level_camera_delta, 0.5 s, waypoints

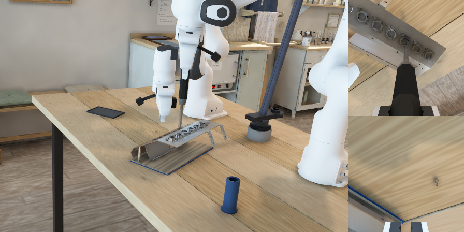R -4 515 1537, 3 100 -3, -12 3 99, 9. L 60 276 1295, -1 100 1, -5 1 -100, 28. Camera 595, 3 31 95, 100 -8 0

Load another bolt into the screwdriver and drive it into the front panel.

R502541500503486503501 L500499500500500500472
